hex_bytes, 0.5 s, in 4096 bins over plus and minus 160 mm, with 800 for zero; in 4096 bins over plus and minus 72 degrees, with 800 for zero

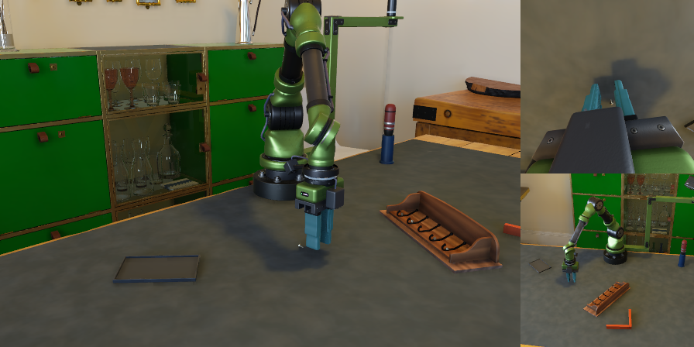R 115 411 910, 0 100 0, -68 0 -73, 26. Camera 443, 0 29 96, 100 0 0

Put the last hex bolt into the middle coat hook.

744801806800800807DC9
